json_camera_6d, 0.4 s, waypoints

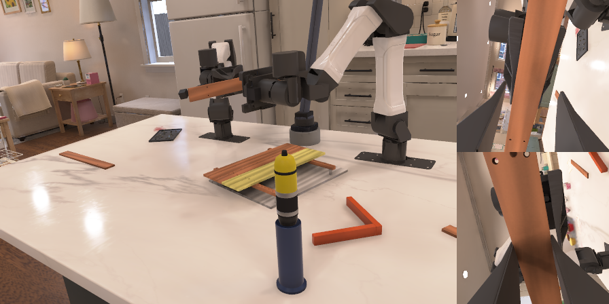R 1 -184 1076, 55 21 -80, 11 94 32, 34. L 74 -182 1052, -57 -21 79, 10 94 32, 52. Camera 411, -10 -94 -32
{"right": {"position": [0.001, -0.184, 1.076], "rotation": [-0.825, 0.264, -0.499, 0.106, 0.940, 0.323], "gripper": 0.034}, "left": {"position": [0.074, -0.182, 1.052], "rotation": [0.817, -0.260, 0.515, 0.097, 0.942, 0.321], "gripper": 0.052}}

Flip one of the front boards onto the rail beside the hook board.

{"right": {"position": [0.001, -0.184, 1.076], "rotation": [-0.825, 0.264, -0.499, 0.106, 0.940, 0.323], "gripper": 0.032}, "left": {"position": [0.054, -0.192, 1.085], "rotation": [0.823, -0.275, 0.498, 0.116, 0.938, 0.328], "gripper": 0.052}}
